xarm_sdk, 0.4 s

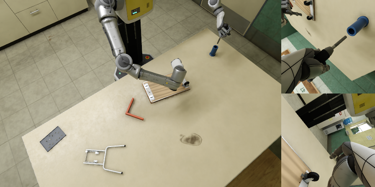R 559 24 869, 0 52 -85, -95 27 17, 73, tips 9 -10 133, 16 112 134, 7 47 80, -11 44 72. L 597 448 1009, 84 49 -24, -36 83 42, 0, tips 25 -80 122, 25 -85 105, 5 -62 92, -13 -53 86. Base. Camera 1044 -586 1894, -41 23 -88, 57 82 -5
right.set_servo_cartesian([558.9, 24.2, 869.1, 168.8, 29.7, -111.8])
right.set_gripper_position(600)
right.move_thumb(8.8, -10.1, 133.0)
right.move_index(15.9, 111.6, 134.4)
right.move_middle(7.0, 47.0, 79.8)
right.move_ring(-11.1, 43.7, 71.5)
left.set_servo_cartesian([596.9, 448.2, 1009.2, 119.9, 61.2, 146.8])
left.set_gripper_position(0)
left.move_thumb(24.5, -80.2, 121.9)
left.move_index(25.2, -85.4, 105.0)
left.move_middle(5.4, -61.8, 92.1)
left.move_ring(-12.9, -52.7, 86.0)
base.move(0.0, 0.0, 0.0)

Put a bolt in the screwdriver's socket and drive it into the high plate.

right.set_servo_cartesian([558.7, 24.0, 869.2, 168.8, 29.7, -111.8])
right.set_gripper_position(601)
right.move_thumb(8.5, -10.3, 133.2)
right.move_index(15.9, 111.9, 134.5)
right.move_middle(7.0, 47.3, 79.1)
right.move_ring(-11.1, 43.7, 71.6)
left.set_servo_cartesian([595.8, 447.2, 1022.9, 120.3, 61.3, 147.1])
left.move_thumb(28.6, -95.4, 109.7)
left.move_index(25.2, -78.9, 103.8)
left.move_middle(5.3, -60.1, 89.4)
left.move_ring(-12.9, -52.3, 83.3)
base.move(0.2, 0.0, 0.0)
